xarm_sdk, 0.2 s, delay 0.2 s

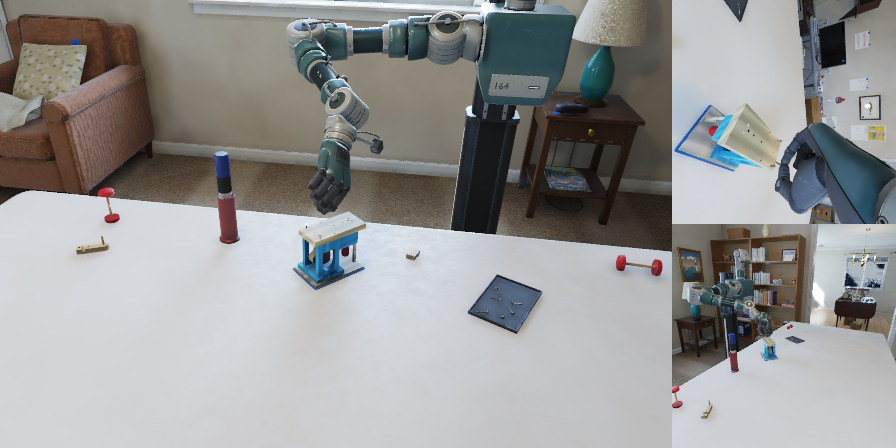R 520 -410 137, 29 -54 -79, 88 48 -1, 0, tips 17 41 106, 19 54 108, 6 43 71, -10 41 63, -22 40 57. Base. Camera 1442 -235 662, -85 -12 -51, -15 99 1
arm.set_servo_cartesian([520.5, -410.4, 136.6, -179.6, 37.4, 119.0])
arm.set_gripper_position(0)
arm.move_thumb(17.4, 40.6, 106.4)
arm.move_index(18.9, 53.6, 107.9)
arm.move_middle(6.4, 43.4, 71.2)
arm.move_ring(-9.7, 41.0, 62.6)
arm.move_little(-21.6, 40.0, 57.0)
base.move(0.0, 0.0, 0.0)

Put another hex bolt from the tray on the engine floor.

arm.set_servo_cartesian([524.7, -406.3, 124.9, -180.0, 36.9, 141.8])
arm.move_thumb(17.5, 41.5, 105.4)
arm.move_index(19.1, 51.6, 107.1)
arm.move_middle(6.3, 43.5, 71.4)
arm.move_little(-21.2, 39.5, 56.6)
base.move(0.0, 0.1, 0.0)
